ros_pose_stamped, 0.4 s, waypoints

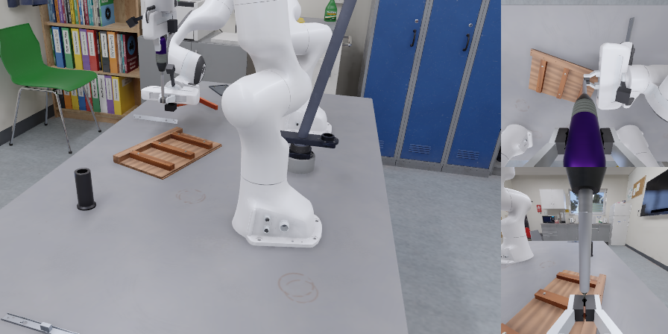R 477 -85 144, 0 100 4, 100 0 0, 2. L 478 -77 327, -1 0 -100, 0 -100 0, 35. Camera -71 1325 632, 15 -89 -44, -98 -19 5
right_pose: {position: {x: 0.4774, y: -0.0851, z: 0.1438}, orientation: {x: -0.489, y: -0.489, z: -0.510, w: 0.511}}
right_gripper: {position: 0.0021}
left_pose: {position: {x: 0.4785, y: -0.0765, z: 0.3273}, orientation: {x: -1.000, y: -0.001, z: 0.007, w: 0.002}}
left_gripper: {position: 0.0348}

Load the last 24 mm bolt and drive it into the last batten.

right_pose: {position: {x: 0.4777, y: -0.0858, z: 0.1463}, orientation: {x: -0.521, y: -0.520, z: -0.478, w: 0.479}}
right_gripper: {position: 0.0035}
left_pose: {position: {x: 0.4791, y: -0.0744, z: 0.3257}, orientation: {x: -1.000, y: -0.001, z: 0.008, w: 0.003}}
left_gripper: {position: 0.0002}
